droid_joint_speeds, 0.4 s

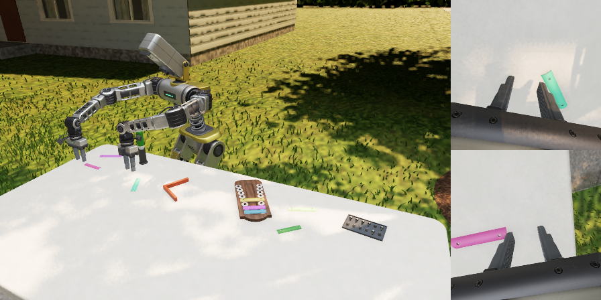R joints 86 20 -104 48 -83 77 9, 593 -195 29, 0 -1 -100, 32 -95 0, 40. L joints 94 31 -107 97 -95 78 73, 465 138 52, 7 10 -99, -12 99 9, 40. Torso joints 332. Base. Camera 1077 1545 835, -60 -67 -43, -74 67 -2

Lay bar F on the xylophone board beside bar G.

[-0.04, 0.00, 0.08, -0.02, -0.06, 0.03, -0.01, 0.64, -0.16, -0.75, 0.15, -0.97, 0.26, 0.03, 0.03, 0.64, 0.001, 0.000, 0.000, 0.000]
